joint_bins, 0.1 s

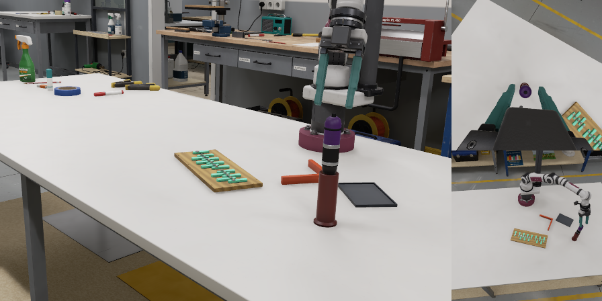R joints -41 52 38 -30 83 -7, 487 383 1017, 33 14 -93, 42 -91 1, 48. Camera 1346 1030 1213, -64 -71 -27, -75 66 2

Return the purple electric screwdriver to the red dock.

done
